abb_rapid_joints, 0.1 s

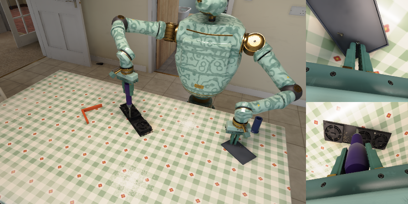R joints 122 53 -123 102 127 -88 81, 495 -310 208, 0 0 -100, -21 -98 0, 37. L joints 45 51 -58 108 90 -104 -85, 423 270 15, 0 -1 -100, 25 -97 1, 8. Torso joints 301. Base. Camera 1306 205 821, -74 -34 -58, -42 91 1
T_ROB_R: MoveAbsJ [122.5,53.3,-123.0,101.6,127.1,-88.5,80.9], vmax, fine, tool0;
T_ROB_R: g_MoveTo 37.0;
T_ROB_L: MoveAbsJ [45.2,51.4,-58.5,107.8,89.6,-103.9,-84.6], vmax, fine, tool0;
T_ROB_L: g_MoveTo 8.3;
Set_torso [301.3];
Set_base [0.0,0.0,0.0];

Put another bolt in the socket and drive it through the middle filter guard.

T_ROB_R: MoveAbsJ [122.4,53.0,-122.9,101.5,127.2,-88.4,81.1], vmax, fine, tool0;
T_ROB_R: g_MoveTo 27.3;
T_ROB_L: MoveAbsJ [45.0,51.5,-58.3,107.8,89.5,-103.6,-84.9], vmax, fine, tool0;
T_ROB_L: g_MoveTo 5.3;
Set_base [0.1,0.1,0.0];
